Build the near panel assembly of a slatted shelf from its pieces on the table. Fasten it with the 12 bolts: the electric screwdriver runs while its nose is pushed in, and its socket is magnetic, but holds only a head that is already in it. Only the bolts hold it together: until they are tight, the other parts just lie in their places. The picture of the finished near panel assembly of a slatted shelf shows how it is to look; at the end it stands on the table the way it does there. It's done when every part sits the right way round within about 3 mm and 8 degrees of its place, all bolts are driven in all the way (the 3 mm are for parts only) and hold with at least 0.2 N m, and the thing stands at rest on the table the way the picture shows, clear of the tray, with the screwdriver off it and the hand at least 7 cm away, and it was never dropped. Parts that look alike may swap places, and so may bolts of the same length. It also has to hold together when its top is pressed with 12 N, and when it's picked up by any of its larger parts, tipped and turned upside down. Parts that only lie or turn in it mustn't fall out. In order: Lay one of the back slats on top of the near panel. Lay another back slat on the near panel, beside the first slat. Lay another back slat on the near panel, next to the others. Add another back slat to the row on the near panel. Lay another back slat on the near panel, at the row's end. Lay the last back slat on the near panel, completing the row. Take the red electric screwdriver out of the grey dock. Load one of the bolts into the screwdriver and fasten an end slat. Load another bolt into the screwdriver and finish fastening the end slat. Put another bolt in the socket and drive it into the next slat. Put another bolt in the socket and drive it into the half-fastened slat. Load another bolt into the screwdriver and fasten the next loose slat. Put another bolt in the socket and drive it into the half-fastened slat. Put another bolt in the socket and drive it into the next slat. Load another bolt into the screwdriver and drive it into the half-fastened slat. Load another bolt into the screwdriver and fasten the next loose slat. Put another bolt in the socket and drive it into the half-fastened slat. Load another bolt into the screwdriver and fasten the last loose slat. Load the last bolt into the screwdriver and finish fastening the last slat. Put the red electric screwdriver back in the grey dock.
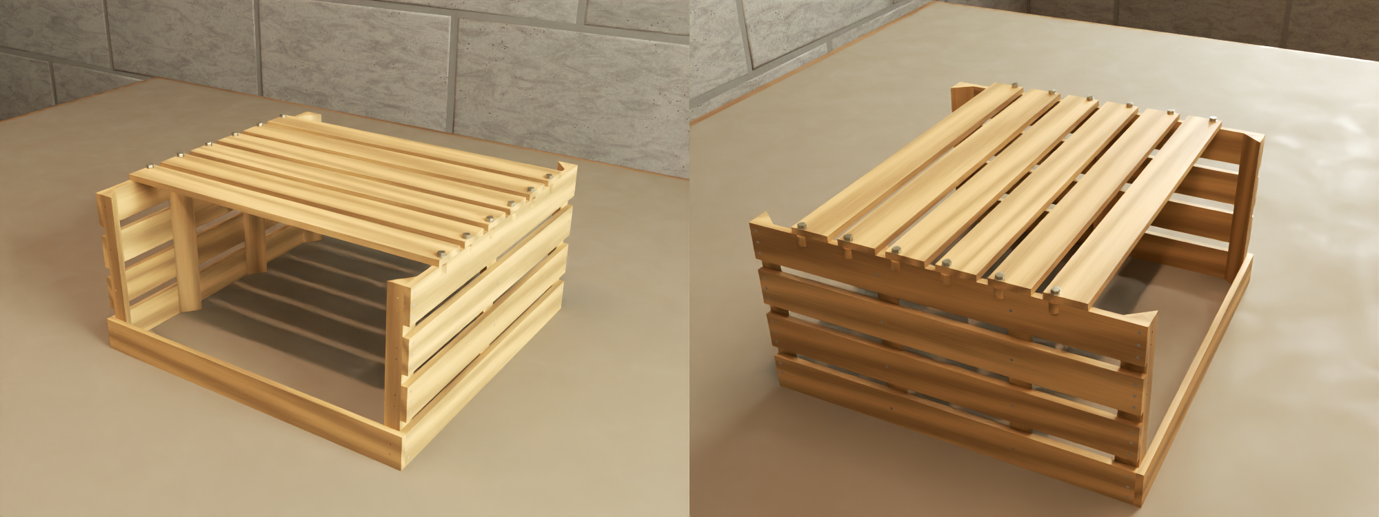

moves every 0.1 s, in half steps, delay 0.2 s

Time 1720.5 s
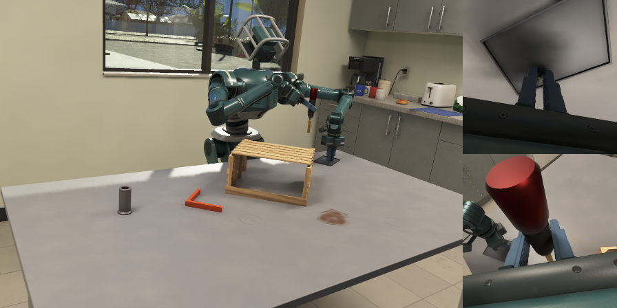C517 R601581707587548493493498400029e493592687 L638653752501600499592500540011e662578821

L500502500
hold
hold
L500500500500500500496
hold
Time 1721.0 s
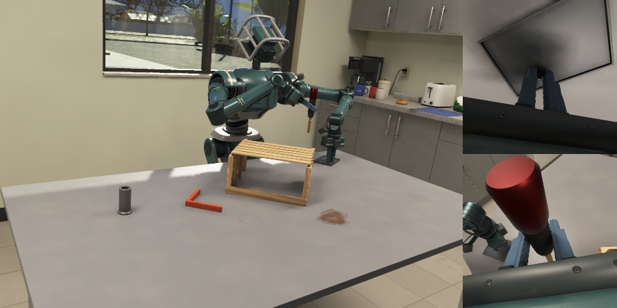C517 R601581707587548493493498400029e493592687 L638653752501600499592500540011e662579821

hold
hold
L500500500500500500497
hold
hold
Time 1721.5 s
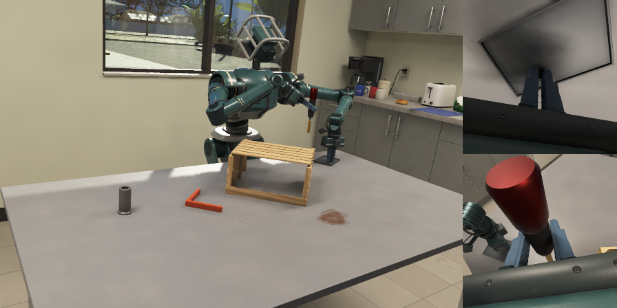C517 R601581707587548493493498400029e493592687 L638653752501600499592500540006e662579821

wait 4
L502498501
L502494501
L498490499
L493486501
L487490503
L486496506
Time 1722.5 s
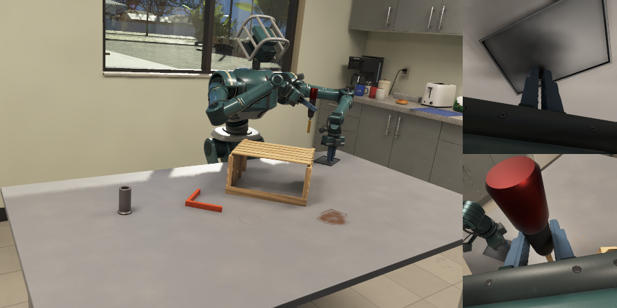C517 R601581707587548493493498400029e493592687 L637651752501600499592500540006e662578821

L487504504
L489510503
L495512502
L498510499
L500506500
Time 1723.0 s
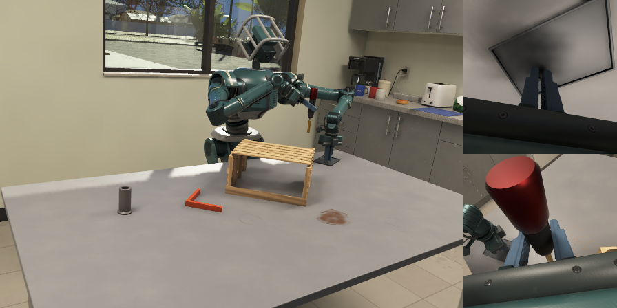C517 R601581707587548493493498400029e493592687 L634653753501600499592500540006e662579820

hold
hold
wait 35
L500500500500500500505
hold
hold
